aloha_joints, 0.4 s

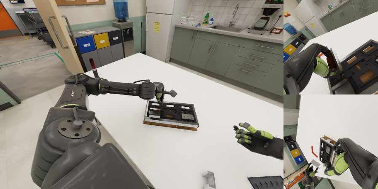R joints 62 47 -67 100 98 -41 113, 522 -36 201, 1 100 0, 51 0 -86, 28, tips 16 17 106, 16 77 108, 6 44 74, -10 40 66, -21 39 60. L joints 54 70 -63 128 24 -78 89, 488 314 149, 31 -1 -95, -85 -44 -27, 41, tips 15 -18 124, 23 -74 125, 6 -75 125, -10 -43 56, -22 -42 51. Torso joints 370. Base. Head 45 42. Camera 81 60 586, 52 53 -67, 71 -71 0
[0.949, 1.218, -1.105, 2.232, 0.425, -1.364, 1.562, 0.43, 0.015, -0.018, 0.124, 0.023, -0.074, 0.125, 0.006, -0.075, 0.125, -0.010, -0.043, 0.056, -0.022, -0.042, 0.051, 1.079, 0.819, -1.172, 1.752, 1.717, -0.714, 1.965, 0.29, 0.016, 0.017, 0.106, 0.016, 0.077, 0.108, 0.006, 0.044, 0.074, -0.010, 0.040, 0.066, -0.021, 0.039, 0.060, 0.370, 0.000, 0.000, 0.000, 0.787, 0.733]

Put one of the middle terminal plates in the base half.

[1.042, 0.955, -1.172, 2.285, 0.317, -1.575, 1.536, 0.28, 0.018, -0.050, 0.115, 0.022, -0.059, 0.122, 0.006, -0.059, 0.120, -0.010, -0.043, 0.056, -0.021, -0.041, 0.051, 1.085, 0.821, -1.170, 1.756, 1.716, -0.719, 1.971, 0.30, 0.016, 0.017, 0.106, 0.016, 0.077, 0.107, 0.006, 0.044, 0.075, -0.010, 0.040, 0.067, -0.021, 0.039, 0.060, 0.367, 0.000, 0.000, 0.000, 0.785, 0.733]
